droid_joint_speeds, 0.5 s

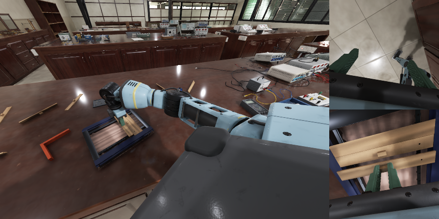R joints 101 23 -69 57 -111 91 -52, 655 -225 54, 1 1 -100, -99 13 -1, 17. L joints 65 128 -58 130 106 -60 27, 245 525 154, 0 0 -100, 34 -94 0, 110. Torso joints 378. Base. Head -49 41. Camera 180 -64 529, 50 -57 -65, -75 -66 0

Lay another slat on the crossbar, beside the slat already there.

[-0.04, 0.03, -0.01, 0.06, -0.02, -0.05, 0.03, 1.00, 0.00, 0.00, 0.00, 0.00, 0.00, 0.00, 0.00, 0.00, 0.000, 0.000, 0.000, 0.000, 0.00, 0.00]
